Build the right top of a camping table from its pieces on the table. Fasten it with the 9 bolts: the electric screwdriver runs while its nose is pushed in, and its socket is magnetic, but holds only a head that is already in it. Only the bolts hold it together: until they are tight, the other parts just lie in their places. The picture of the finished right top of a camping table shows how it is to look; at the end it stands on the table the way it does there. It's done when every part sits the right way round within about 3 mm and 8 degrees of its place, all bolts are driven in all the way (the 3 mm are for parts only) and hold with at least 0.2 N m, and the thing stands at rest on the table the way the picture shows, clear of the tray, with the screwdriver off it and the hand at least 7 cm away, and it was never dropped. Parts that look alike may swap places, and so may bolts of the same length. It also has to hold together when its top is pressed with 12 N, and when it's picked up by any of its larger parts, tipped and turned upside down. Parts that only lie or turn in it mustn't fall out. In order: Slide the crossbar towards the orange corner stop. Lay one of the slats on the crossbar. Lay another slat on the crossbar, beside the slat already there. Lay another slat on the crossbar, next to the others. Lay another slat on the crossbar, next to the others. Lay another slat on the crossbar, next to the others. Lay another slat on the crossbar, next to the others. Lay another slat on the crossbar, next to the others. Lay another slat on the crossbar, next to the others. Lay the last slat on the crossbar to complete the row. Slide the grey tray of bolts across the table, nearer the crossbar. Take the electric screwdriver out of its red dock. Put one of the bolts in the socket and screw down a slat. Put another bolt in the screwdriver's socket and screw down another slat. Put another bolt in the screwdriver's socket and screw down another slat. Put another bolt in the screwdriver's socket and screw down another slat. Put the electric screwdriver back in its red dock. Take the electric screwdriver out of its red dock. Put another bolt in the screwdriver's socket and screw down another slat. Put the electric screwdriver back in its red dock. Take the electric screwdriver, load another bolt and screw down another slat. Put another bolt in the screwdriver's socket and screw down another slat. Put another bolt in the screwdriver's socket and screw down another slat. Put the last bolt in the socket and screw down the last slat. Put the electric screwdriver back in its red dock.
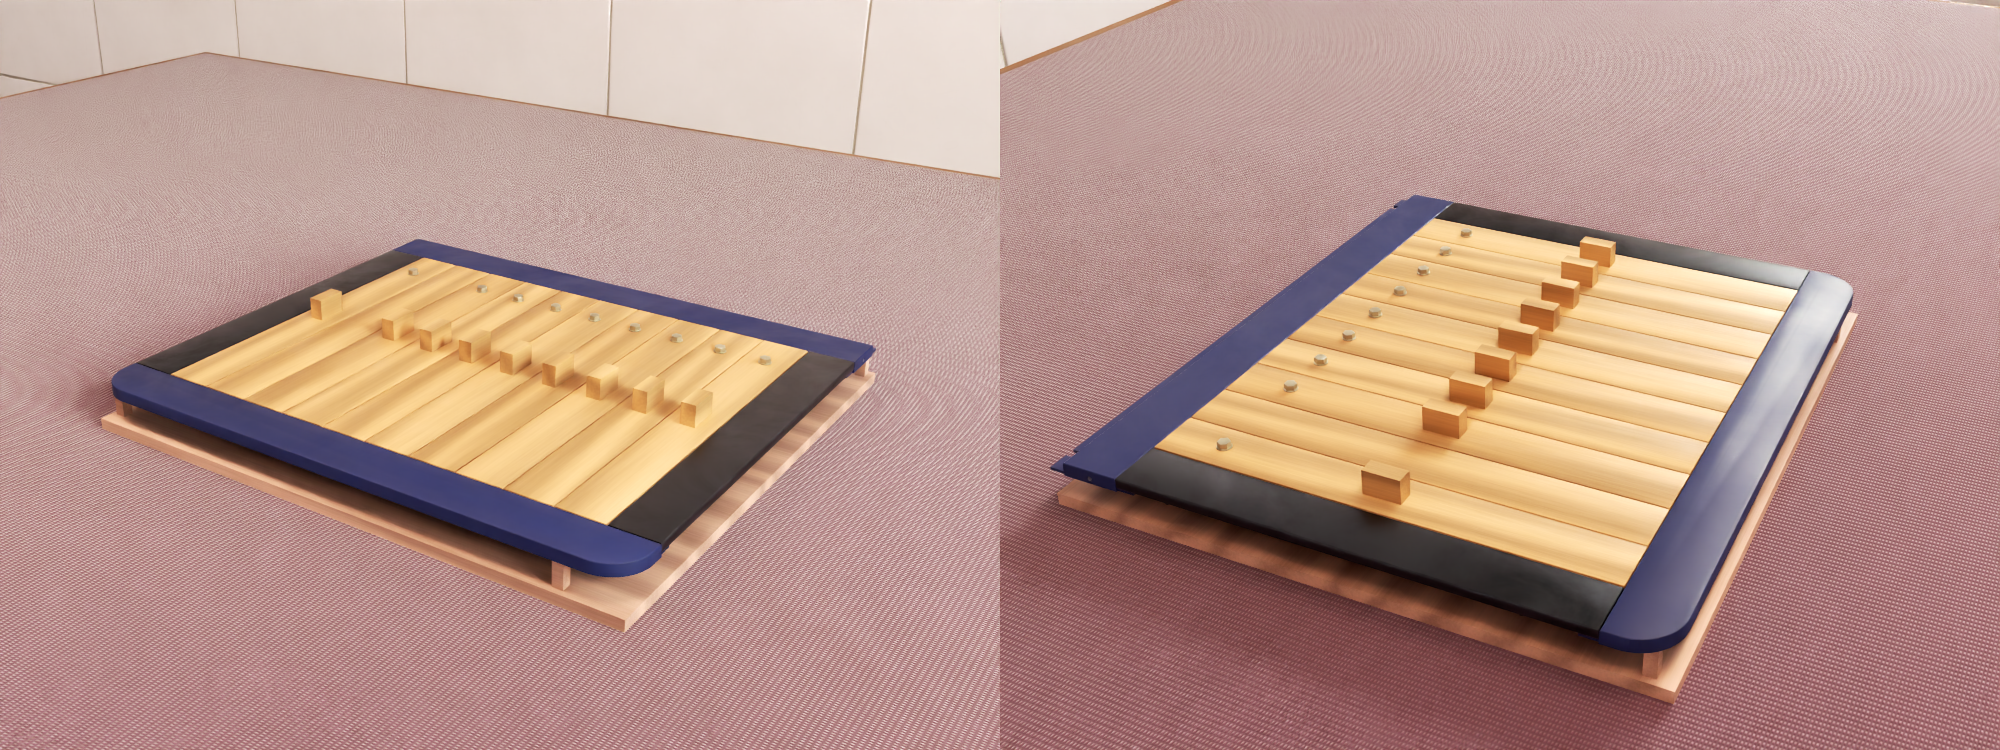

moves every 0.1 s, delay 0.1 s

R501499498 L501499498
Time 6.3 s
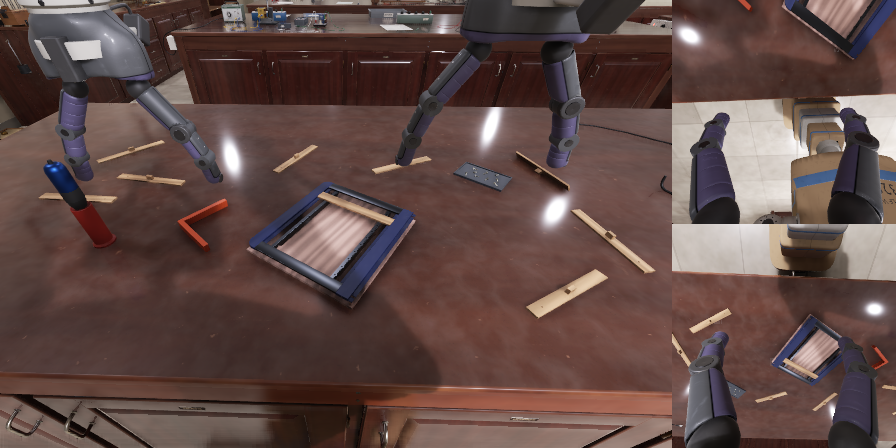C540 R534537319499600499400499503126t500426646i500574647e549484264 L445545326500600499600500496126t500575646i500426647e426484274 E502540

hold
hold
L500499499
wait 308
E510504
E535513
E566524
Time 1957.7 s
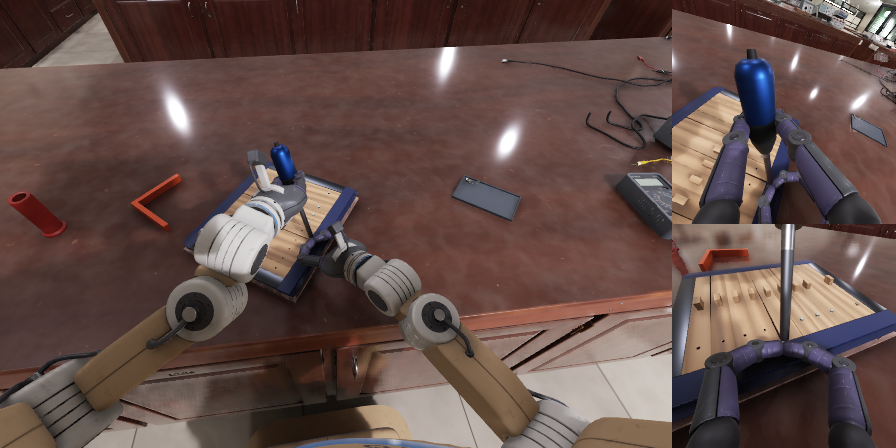C550 R487632348441540571577499564000t500493630i500504630e563614254 L483596356526533591593467486020t500492650i500455656e421602265 E492550

L498490501t502449455i498570483
Rt500503498 L499491501t502449455i498570483
L499493500t502449455i498570483
Rt500504498i500495497 Lt502449455i498570483
Lt502449455i498570483
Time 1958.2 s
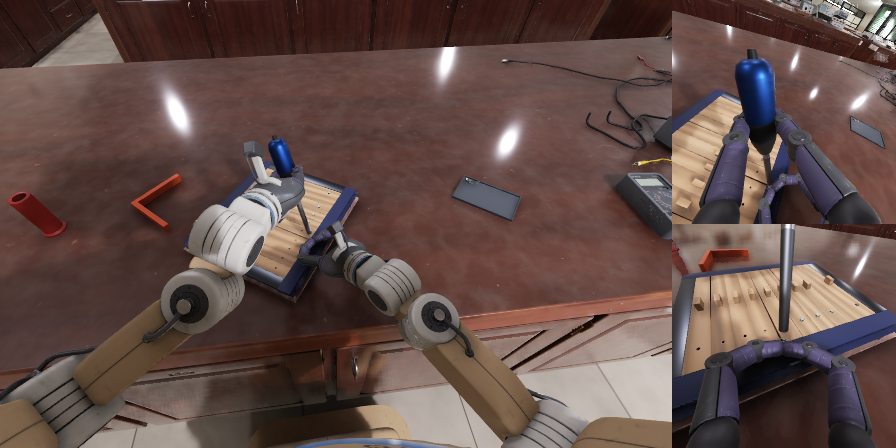C550 R487632348441540571577499564000t500493630i500504630e563614254 L482593357526533591593467486020t500492650i500455656e422602266 E492550

Rt500505497i500494496 L500497499t502449455i498570483
Ri500493496 Lt502449455i498570483
Rt500506496i500492495 Lt502449455i498570483
Ri500491495 Lt502449455i498570483
Rt500507496 Lt502449455i498570483
Rt500507495i500490494 Lt502449455i498570483
Rt500508495i500489493 Lt502449455i498570483
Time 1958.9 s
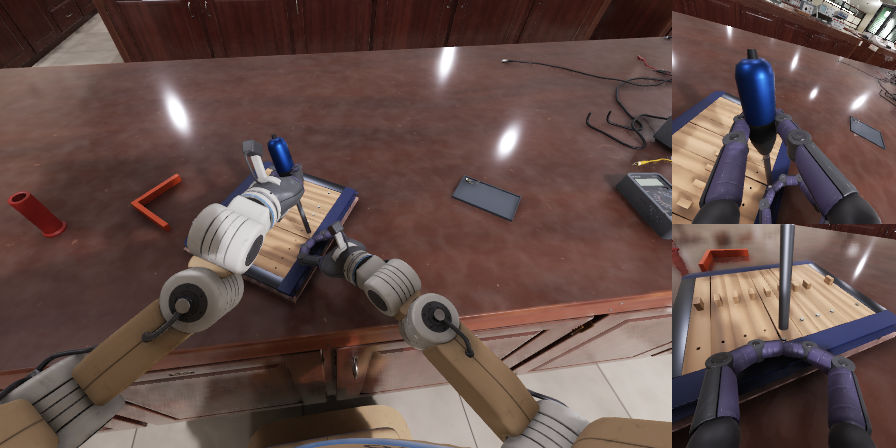C550 R487632348441540571577499564000t500493630i500503630e563614254 L482593357526533591593467486020t500492650i500455656e422602266 E492550

Ri500488492 Lt502449455i498570483
Rt500509494i500487492 Lt502449455i498570483
Rt500507495i500490494 Lt502449455i498570483
Rt500505497i500494497 Lt502449455i498570483
Rt500504498i500495498 Lt502449455i498570483
Ri500495497 Lt502449455i498570483
Rt500505497i500494497 Lt502449455i498570483
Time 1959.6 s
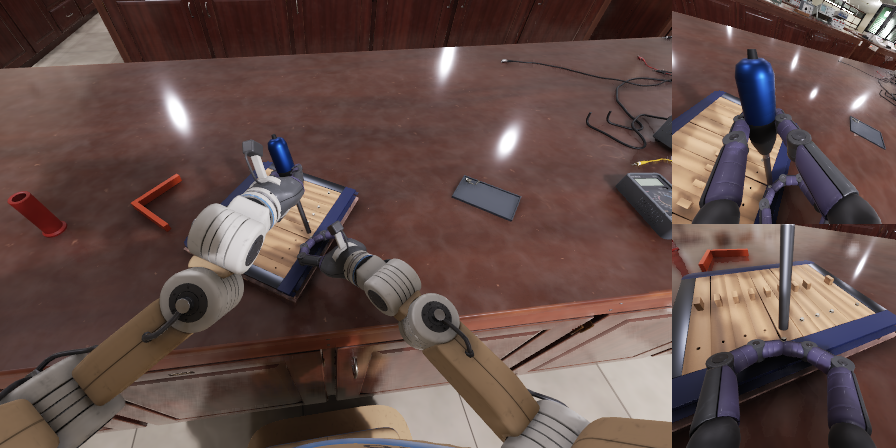C550 R487632348441540571577499564000t500493631i500503630e563614254 L482593357526533591593467486020t500492650i500455656e422602266 E492550

Ri500493496 Lt502449455i498570483
Rt500506496i500492495 Lt502449455i498570483
Ri500491495 Lt502449455i498570483
Rt500507495i500491494 Lt502449455i498570483
Ri500490494 Lt502449455i498570483
Rt500505497i500494497 Lt502449455i498570483
Rt500504497i500495497 Lt502449455i498570483
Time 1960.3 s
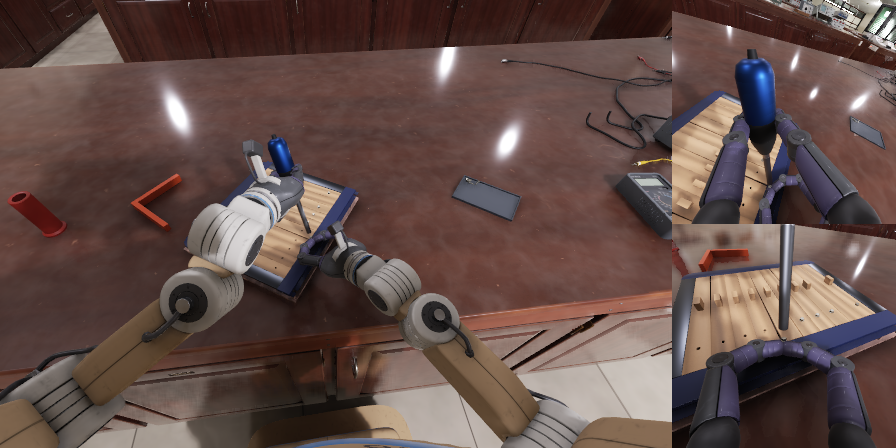C550 R487632348441540571577499564000t500493631i500503630e563614254 L482593357526533591593467486020t500492650i500455656e422602266 E492550

Lt502449455i498570483
Ri500494497 Lt502449455i498570483
Rt500505497i500493496 Lt502449455i498570483
Rt500506496 Lt502449455i498570483
Ri500492495 Lt502449455i498570483
Rt500507495i500491494 Lt502449455i498570483
Ri500490494 Lt502449455i498570483
Rt500505497i500494497 Lt502449455i498570483
Rt500504497i500495497 Lt502449455i498570483
Lt502449455i498570483
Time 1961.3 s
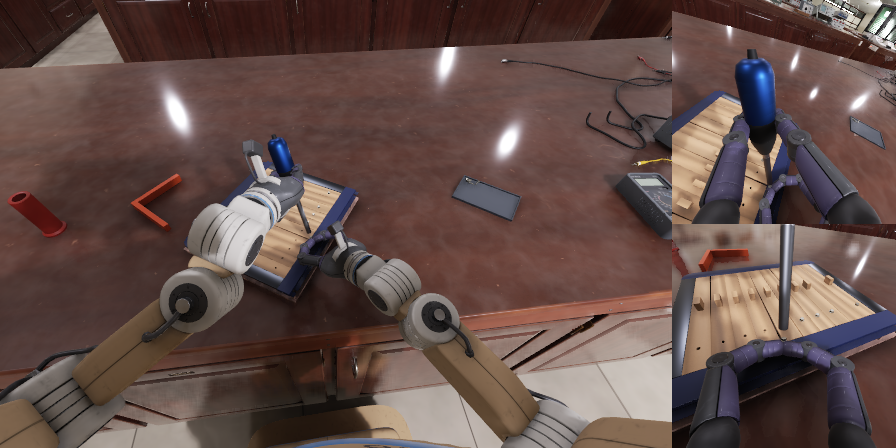C550 R487632348441540571577499564000t500493631i500503630e563614254 L482593357526533591593467486020t500492650i500455656e422602266 E492550

Ri500494497 Lt502449455i498570483
Rt500505497i500493496 Lt502449455i498570483
Lt502449455i498570483
Ri500494496 Lt502449455i498570483
Rt500505497 Lt502449455i498570483
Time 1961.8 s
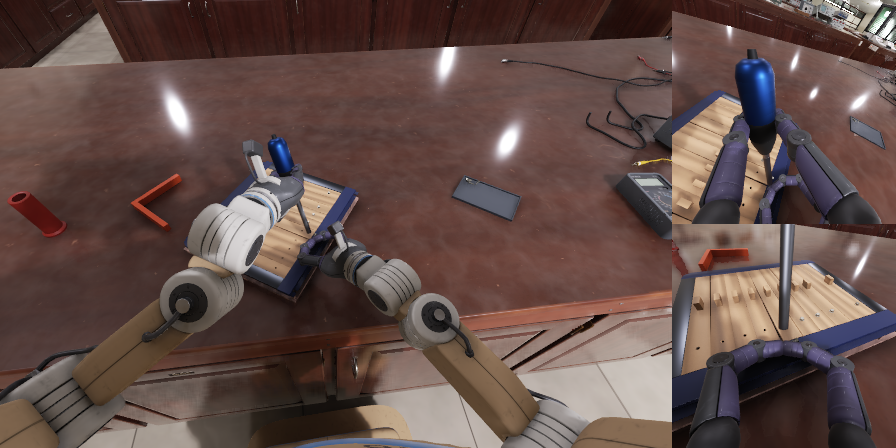C550 R487632348442540571577499564000t500494630i500503631e563614254 L482593357526533591593467486020t500492650i500455656e422602266 E492550

Ri500493495 Lt502449455i498570483
Ri500492495 Lt502449455i498570483
Rt500506496i500491494 Lt502449455i498570483
Lt502449455i498570483
Rt500507496 Lt502449455i498570483
Rt500507495i500490493 Lt502449455i498570483
Lt502449455i498570483
Lt502449455i498570483
Rt500507495i500489492 Lt502449455i498570483
Rt500508495i500488492 Lt502449455i498570483
Ri500488491 Lt502449455i498570483
Rt500508494 Lt502449455i498570483
Ri500487491 Lt502449455i498570483
Rt500509494 Lt502449455i498570483
Ri500486490 Lt502449455i498570483
Lt502449455i498570483
Lt502449455i498570483
Rt500510493i500485489 Lt502449455i498570483
Lt502449455i498570483
Lt502449455i498570483
Ri500484488 Lt502449455i498570483
Rt500511492 Lt502449455i498570483
Ri500483487 Lt502449455i498570483
Lt502449455i498570483
Lt502449455i498570483
Lt502449455i498570483
Lt502449455i498570483
Lt502449455i498570483
Lt502449455i498570483
Lt502449455i498570483
Lt502449455i498570483
Lt502449455i498570483
Lt502449455i498570483
Lt502449455i498570483
Lt502449455i498570483
Lt502449455i498570483
Lt502449455i498570483
Lt502449455i498570483
L500497499t502449455i498570483
R500498499 L500495499t502449455i498570483
R500497499 L499492500t502449455i498570483e498497504
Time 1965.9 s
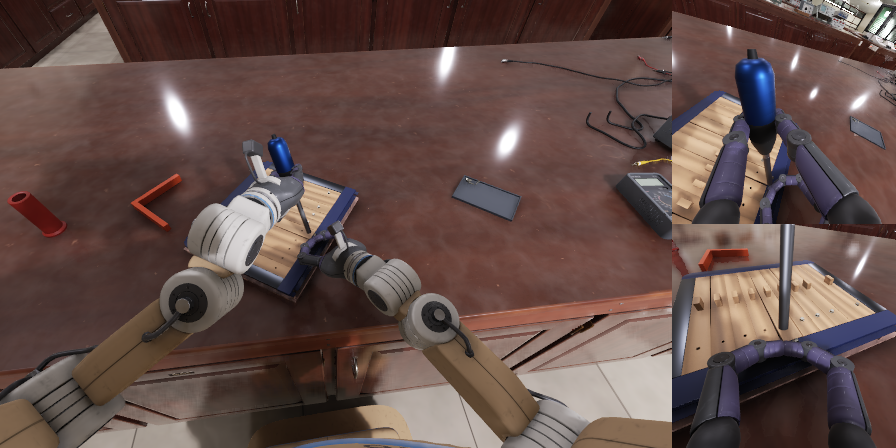C550 R487632348441540571577499564000t500495630i500503630e563614254 L482593357526533591593467486020t500492650i500455656e422602266 E492550

R501496499 L498490501t502449455i498570483
R502494497t500506494i500489491 L497487502t502449455i498570483
R503493495t500497498i500502497 L497485502t502449455i498570483
R505493494t500490501i500511500 L497485502t502449455i498570483
R506494493i500512501 L498488502t502449455i498570483
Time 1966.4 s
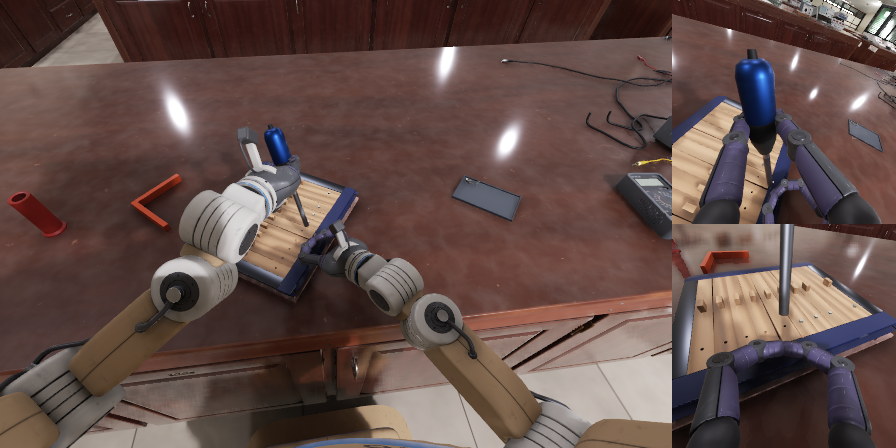C550 R488631347441540571577499564000t500494629i500503629e563614253 L481588358526533591593466486020t500492650i500455656e422600268 E492550

R506495492t500494501i500509502 L499491501t502449455i498570483
R505496493t500498500 L499495500t502449454i498570483
R503496495 Lt502449455i498570483
R502497496 L500498499t502449455i498571483
Lt502449455i498571483
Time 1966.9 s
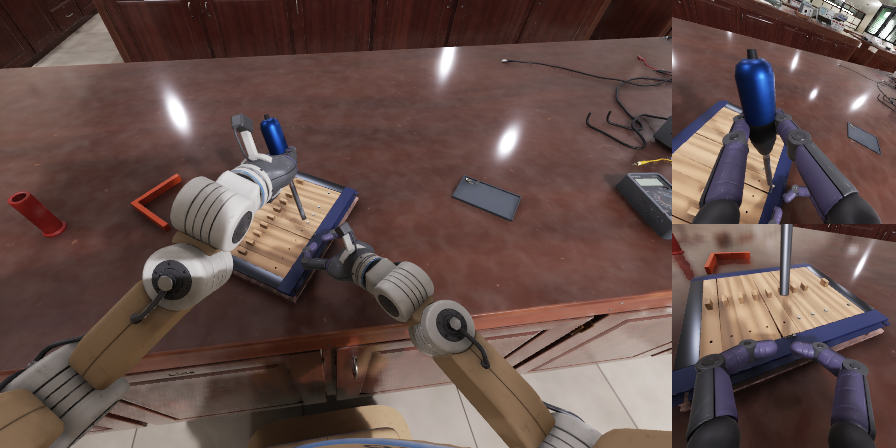C550 R490628344441540571577499564013t500485630i500515630e566615250 L480585359526533591593467486020t500492650i500455656e423600268 E492550

Lt502449455i498570483
R500498499 Lt502449455i498571483
Lt502449455i498571483
Lt502449455i498571483
Lt502449455i498571483
Lt502449455i498571483
Lt502449455i498571483
Lt502449455i498571483
Lt502449455i498571483
Lt502449456i498571483
Lt502449455i498571483
Lt502449456i498571483
Lt502449455i498571483
Lt502449456i498571483
Lt502449455i498571483
Lt502449456i498571483
Lt502449455i498571483
Lt502449456i498571483
Lt502449455i498571483
Lt502449456i498571483
Lt502449455i498571483
Lt502449456i498571483
Lt502449455i498571483
Lt502449456i498571483
Lt502449455i498571483
Lt502449456i498571483
Lt502449455i498571483
Lt502449456i498571483
Lt502449455i498571483
Lt502449456i498571483
Lt502449455i498571483
Lt502449456i498571483
Lt502449455i498571483
Lt502449456i498571483
Lt502449455i498571483
Lt502449456i498571483
Lt502449455i498571483
Lt502449456i498571483
Lt502449455i498571483
Lt502449456i498571483
Lt502449455i498571483
Lt502449456i498571483
Lt502449455i498571483
Lt502449456i498571483
Lt502449455i498571483
Lt502449456i498571483
Lt502449455i498571483
Lt502449456i498571483
Lt502449455i498571483
Lt502449456i498571483
Lt502449455i498571483
Lt502449456i498571483
Lt502449455i498571483
Lt502449456i498571483
Lt502449455i498571483
Lt502449456i498571483
Lt502449455i498571483
Lt502449456i498571483
Lt502449455i498571483
Lt502449456i498571483
Lt502449455i498571483
Lt502449456i498571483
Lt502449455i498571483
Lt502449456i498571483
Lt502449455i498571483
Lt502449456i498571483
Lt502449455i498571483
Lt502449456i498571483
Lt502449455i498571483
Lt502449456i498571483
Lt502449455i498571483
Lt502449456i498571483
Lt502449455i498571483
Lt502449456i498571483
Lt502449455i498571483
Lt502449456i498571483
Lt502449455i498571483
Lt502449456i498571483
Lt502449455i498571483
Lt502449456i498571483
Lt502449455i498571483
Lt502449456i498571483
Lt502449455i498571483
Lt502449456i498571483
Lt502449455i498571483
Lt502449456i498571483
Lt502449455i498571483
Lt502449456i498571483
Lt502449455i498571483
L500497498t502449456i498571483
R501496499 L500495498t502449455i498571483
R501493498 L500492499t502449456i498571483
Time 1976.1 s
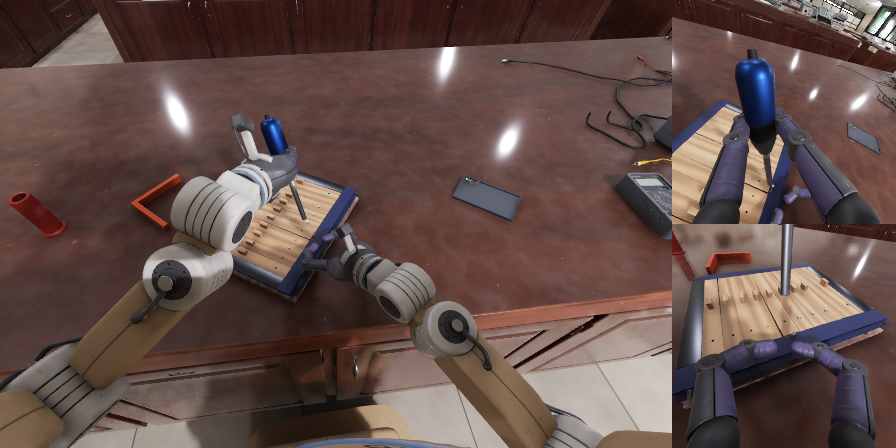C550 R490628343441540571577499564014t500485630i500515630e566615250 L480585359526533591593467486020t500492650i500455656e423600268 E492550

R503490497 L500489499t502449455i498571483
R507487495 L498485499t502449456i498571483
R515484495 L494482499501499501500t502449455i498571483
R522483497 L489481500501498502500t502449455i498571483e496494507
R529485500e525498505 L482484501501497502500t502449455i498571483
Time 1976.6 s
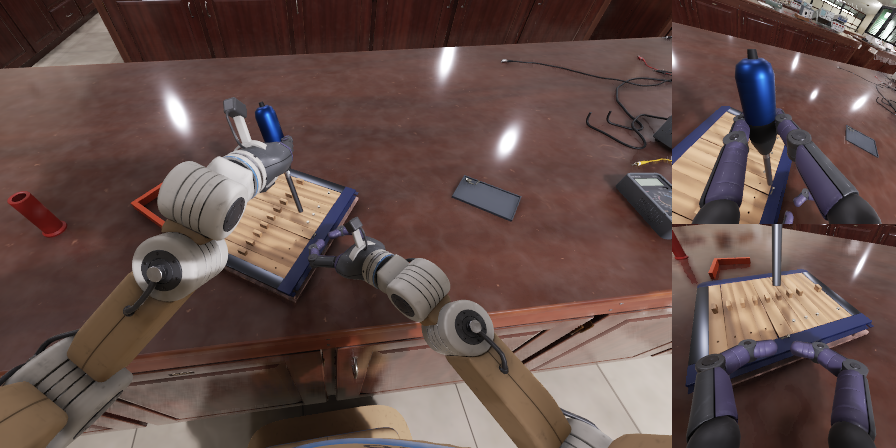C550 R495623342442540571577499564014t500485630i500515630e568615249 L478579360525533591593467486020t500492650i500455656e423599270 E492550

R535487502 L476486501502496503500t502449456i498571483
R540491506 L469490501503495504500t502449455i498571483
R543493509500500500500 L463491502503494504500t502449456i498571483
R543494510 L461493502503493504500t502449455i498571483e478497497
R542493510 L460492502503493505500t502449455i498570483e476496497
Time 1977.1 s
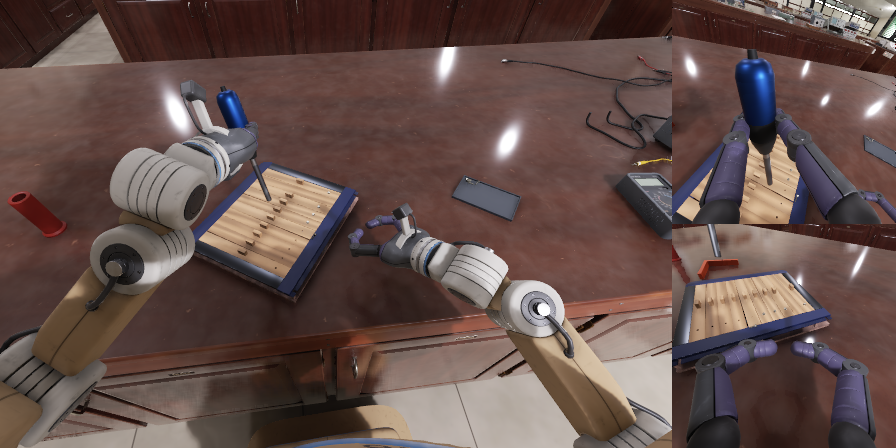C550 R517618345442540571577499563014t500485630i500515630e588611253 L460574361514530594596474494020t500492650i500455656e413596271 E492550

R542494509 L461492502503494505500t502449455i498570483e478496496
R542494509 L461493502503494504500t502449456i498571483
R535494507 L462493502503494504500t502449455i498571483
R528495506 L460492503503493504500t502449456i498571483
R518496504 L462492503503493504500t502449455i498570483e483495495
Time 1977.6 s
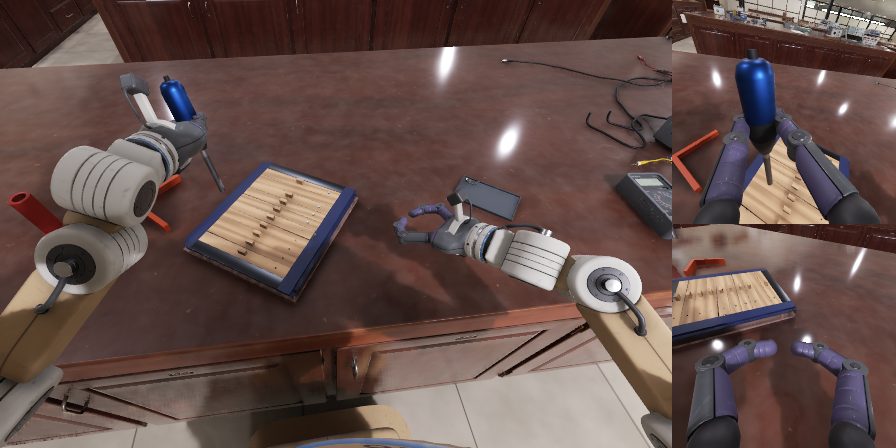C550 R535615349442540571577499564014t500485630i500515630e602605255 L442571363503526597598481502020t500492650i500455656e405596268 E492550

R512497502 L463494503502494504500t502449456i498570483
L462493503503494504500t502449455i498571483e484496494
L460494503503493505500t502449456i498571483
L459492503503493505500t502449455i498571483
L460492503503493504500t502449455i498570483
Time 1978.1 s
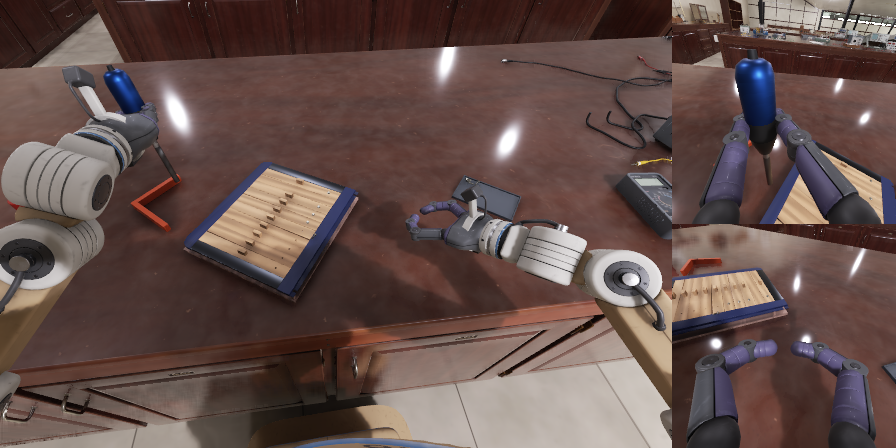C550 R540615350442540571577499564014t500485630i500515630e606603255 L419568366488520597598488514020t500492650i500455656e395593264 E492550

L462493502503494504500t502449455i498570483e486495494
L463493502503494504500t502449456i498570483
L463493502503494504500t502449455i498571483
L464493502503494504500t502449456i498571483
L469494502502495504500t502449455i498570483
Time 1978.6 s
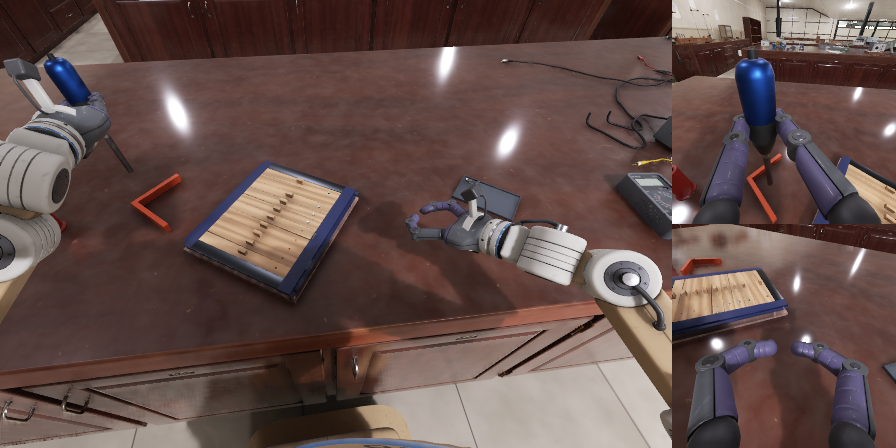C550 R540615350442540571577499564014t500485630i500515630e606603255 L402565368478514596597493523020t500492650i500455656e390592261 E492550

L476495501502496503500t502449455i498570483e491494498
L483495500501497502500t502449455i498570483
L489496500501498501500t502449456i498570483
L495497499t502449455i498570483
L498498499500499501500t502449456i498570483
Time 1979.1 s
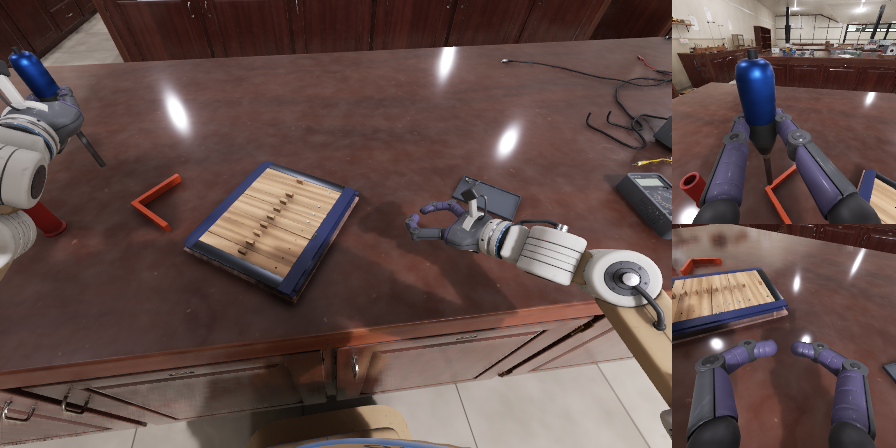C550 R540615350442540571577499564014t500485630i500515630e606603255 L391563369472511595596496529020t500492650i500455656e386589259 E492550

Lt502449455i498570483
Lt502449456i498570483
Lt502449455i498570483
Lt502449456i498570483
Lt502449455i498570483 B500501500
Lt502449456i498570483 B500508500
Lt502449455i498570483 B499520499
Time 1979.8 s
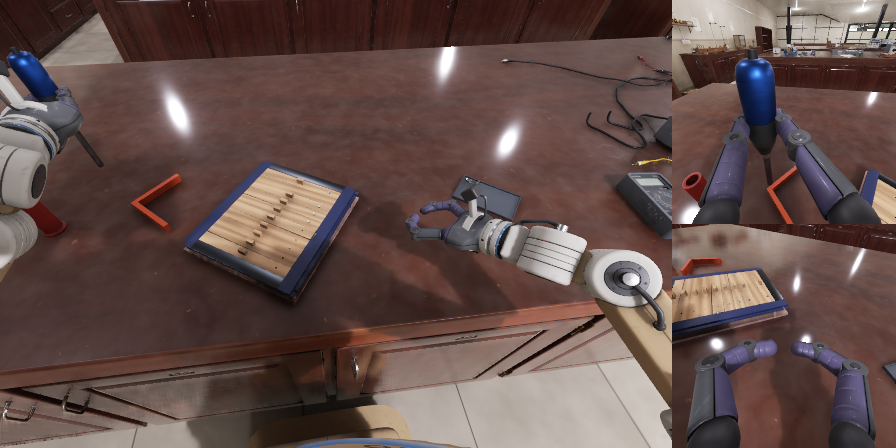C550 R540615350442540571577499564014t500485630i500515630e606603255 L391563369471511595596497529020t500492650i500455656e386589259 E492550

R498498499 Lt502449456i498570483 B499534499
L496499497t502449455i498570483 B499547499
Lt502449456i498570483 B499556499
Lt502449455i498570483 B498561499
Lt502449456i498570483 B498561499
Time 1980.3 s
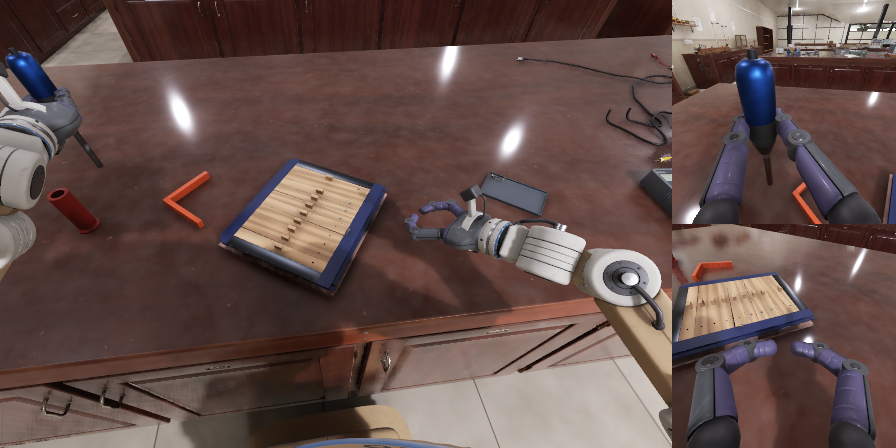C550 R540615350442540571577499564014t500485630i500515630e606603255 L391564368471511595596497529020t500492650i500455656e386589259 E492550

Lt502449455i498570483 B498558499
Lt502449456i498570483 B499551499
Lt502449455i498570483 B499539499
Lt502449456i498570483 B499526499
Lt502449455i498570483
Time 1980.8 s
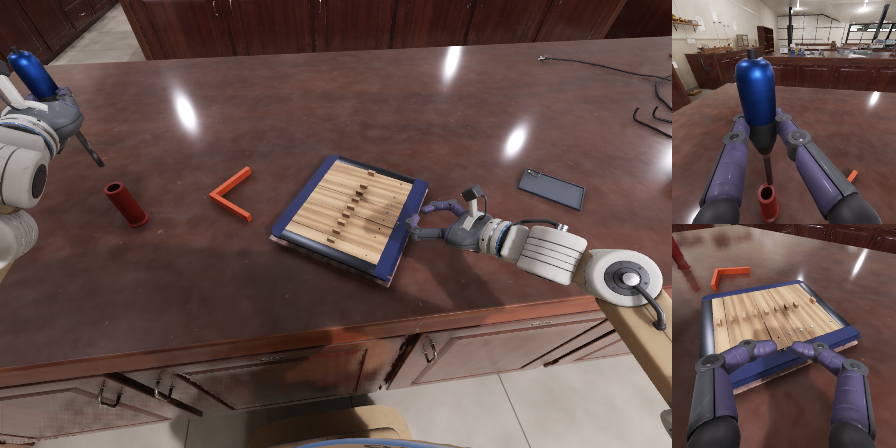C550 R541615350442540571577499564014t500485630i500515630e608603255 L392564369471511595596496529020t500492650i500455656e388589260 E492550

Lt502449456i498570483
Lt502449455i498570483
Lt502449456i498570483
Lt502449455i498570483
Lt502449456i498570483
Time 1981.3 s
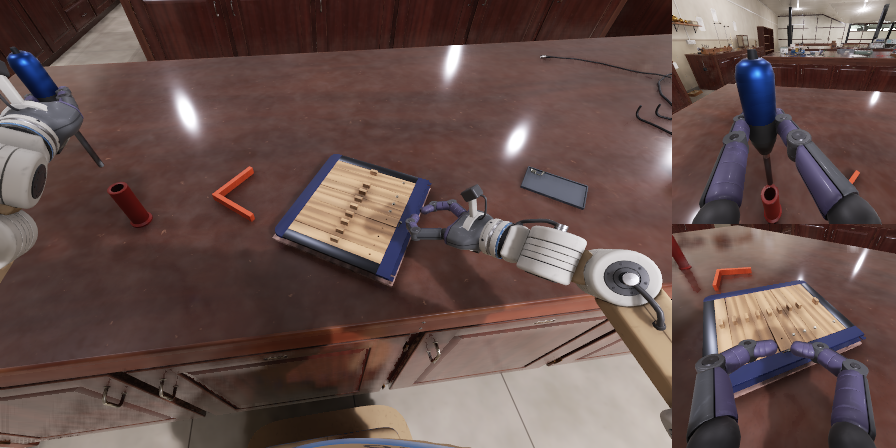C550 R540615350442540571577499564014t500485630i500515630e606603255 L391563369471511595596497529020t500492650i500455656e385589259 E492550

Lt502449455i498570483
Lt502449456i498570483
Lt502449455i498570483
Lt502449456i498570483
Lt502449455i498570483
Lt502449456i498570483
Lt502449455i498570483
Lt502449456i498570483
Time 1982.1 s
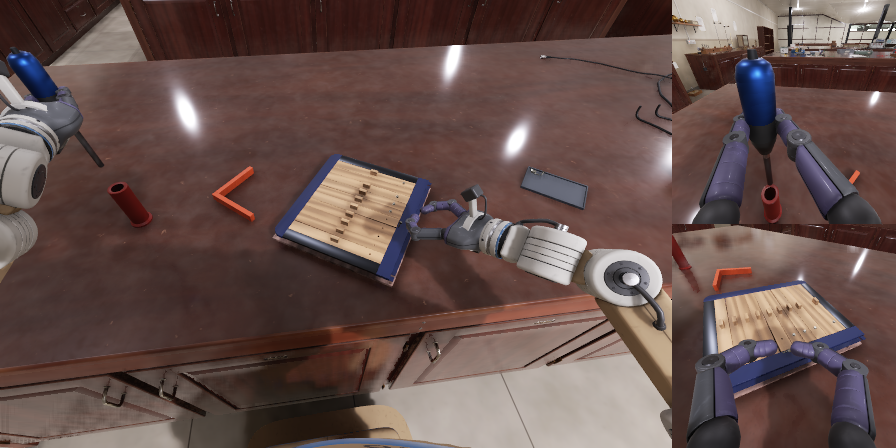C550 R540615350442540571577499564014t500485630i500515630e606603255 L391563369471511595596497529020t500492650i500455656e386589259 E492550

Lt502449455i498570483
Lt502449456i498570483
Lt502449455i498570483
Lt502449456i498570483
L500499499t502449455i498570483
L500502499t502449456i498570483
L499506498t502449455i498570483
L498510498t502449456i498570483
L498512498t502449455i498570483
L498512499500499500500t502449456i498570483
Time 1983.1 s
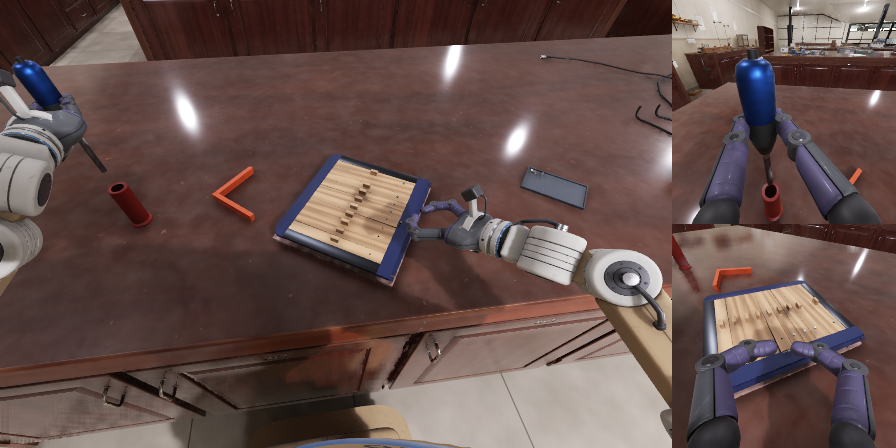C550 R540615350442540571577499564014t500485630i500515630e606603255 L390568368471511595596497529020t500492650i500455656e386591257 E492550

L498511499t502449455i498570483
L498508499t502449456i498570483
Lt502449455i498570483
L500500499t502449456i498570483
Lt502449455i498570483
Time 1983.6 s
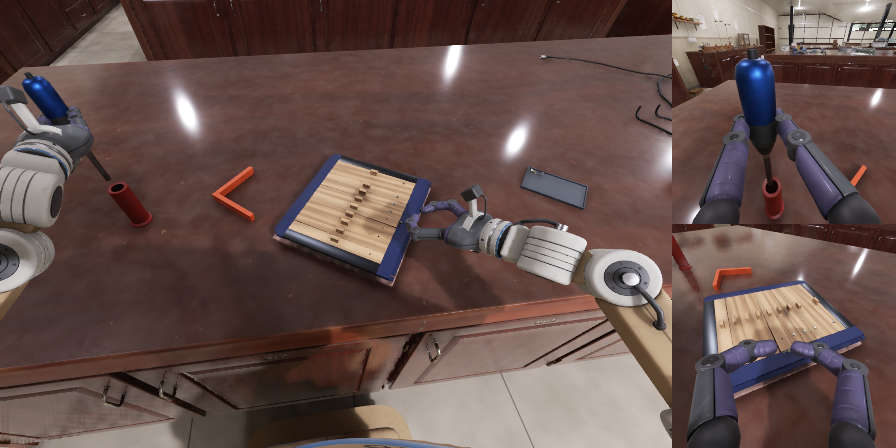C550 R540615350442540571577499564014t500485630i500515630e606603255 L389572369470511595595496530020t500492650i500455656e386592256 E492550

Lt502449456i498570483
Lt502449455i498570483
Lt502449456i498570483
Lt502449455i498570483
Lt502449456i498570483
Lt502449455i498570483
Lt502449456i498570483
Lt502449455i498570483
Lt502449456i498570483
Lt502449455i498570483
L500499499t502449456i498570483
L500502500t502449455i498570483
L500506500t502449456i498570483
L500510501t502449455i498570483
L500514501t502449456i498570483e501502498
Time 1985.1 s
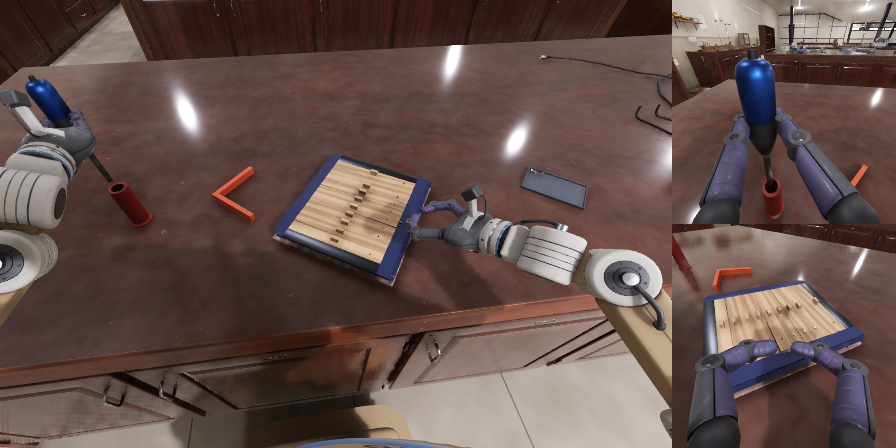C550 R540615350442540571577499564014t500485630i500515630e606603255 L389574369470511595595496530020t500492650i500455656e387593256 E492550

L501517500t502449455i498570483
L500521500t502449456i498570483
L501525500t502449455i498570483
L500530499t502449456i498570483
L500532499t502449455i498570483
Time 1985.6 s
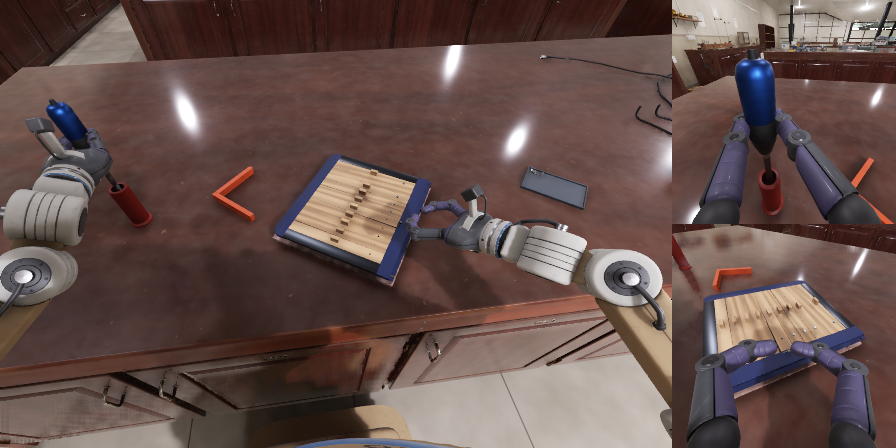C550 R540615350442540571577499564014t500485630i500515630e606603255 L389586370470511595595496530020t500492650i500455656e389596253 E492550

L501530498t502449456i498570483e506506496
L501523498t502449455i498570483
L500514498t502449456i498570483
L501508499t502449455i498570483
L500503499t502449456i498570483
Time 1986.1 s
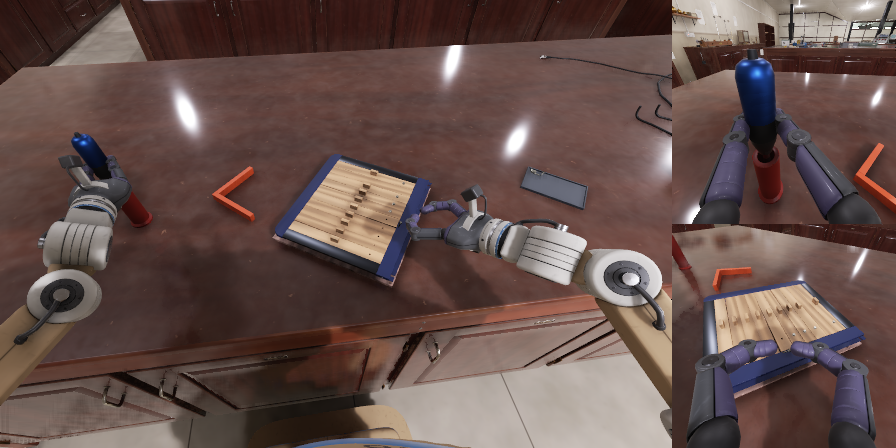C550 R540615350442540571577499564014t500485630i500515630e606603255 L389599370470511595595497530020t500492650i500455656e391599251 E492550

Lt502449455i498570483
Lt502449456i498570483
Lt502449455i498570483
Lt502449456i498570483
Lt502449455i498570483
L501500499t502449456i498570483
L501502499t502449455i498570483
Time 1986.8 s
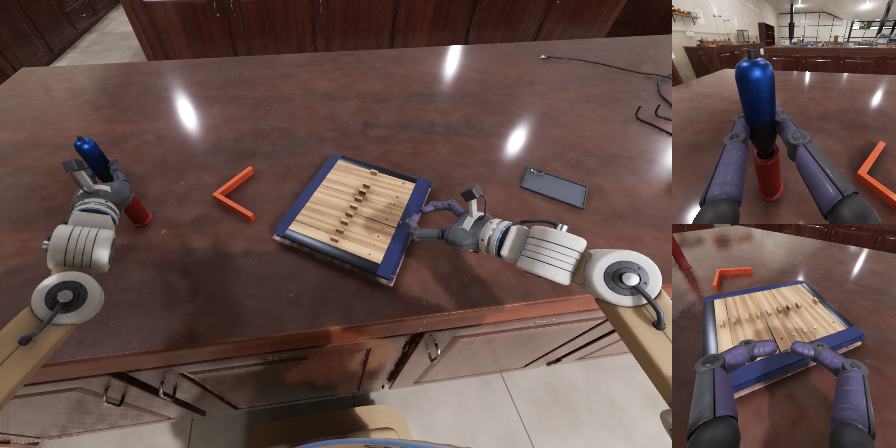C550 R540615350442540571577499564014t500485630i500515630e606603255 L389600370470511595595496530020t500492650i500455656e392599251 E492550

L500503499t502449456i498570483
L499502498t502449455i498570483
L500502498t502449456i498570483
L500501499t502449455i498570483
L501501499t502449456i498570483
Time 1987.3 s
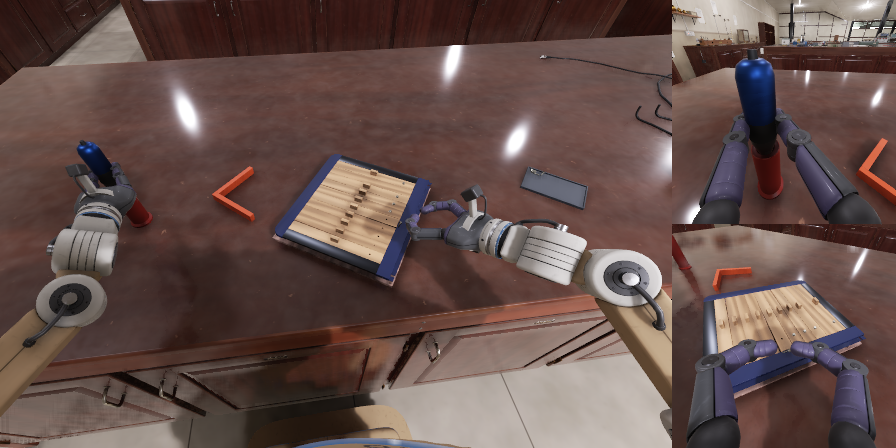C550 R540615350442540571577499564014t500485630i500515630e606603255 L389603370470511595595496530020t500492650i500455656e392600251 E492550

L500500499t502449455i498570483
L500501499t502449456i498570483
L500500499t502449455i498570483
L501500499t502449456i498570483
L501500499t502449455i498570483
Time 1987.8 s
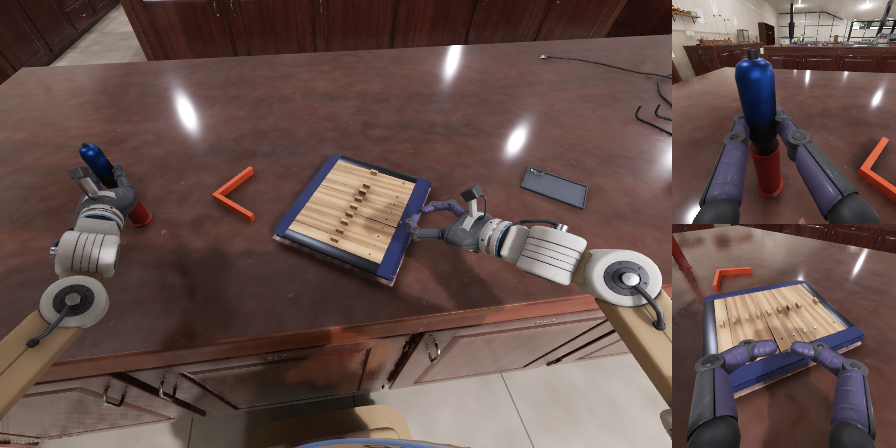C550 R540615350442540571577499564014t500485630i500515630e606603255 L389604370470511595595496530020t500492650i500455656e393600251 E492550

Lt502449456i498570483
Lt502449455i498571483
L500498499t502449456i498571483
Lt502449455i498570483
Lt502449456i498570483
Lt502449455i498570483
Lt502449456i498570483
Lt502449455i498570483
Lt502449456i498570483
Lt502449455i498570483
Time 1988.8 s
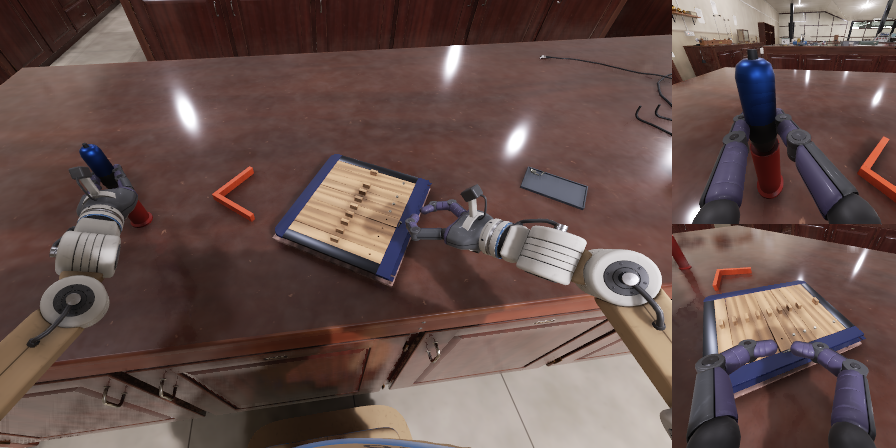C550 R540615350442540571577499564014t500485630i500515630e606603255 L389604370470511595595497530020t500492650i500455656e393600251 E492550

Lt502449456i498570483
Lt502449455i498570483
Lt502449456i498570483
Lt502449455i498570483
Lt502449456i498570483
R501499500 Lt502449455i498570483
R503499504500502500500 Lt502449456i498570483
R506499509499505500500t500501500i500499500 Lt502449455i498570483
R511500517497510500500 Lt502449456i498570483
R516501525496514501500 Lt502449455i498570483
R521502532494519501500 Lt502449456i498570483
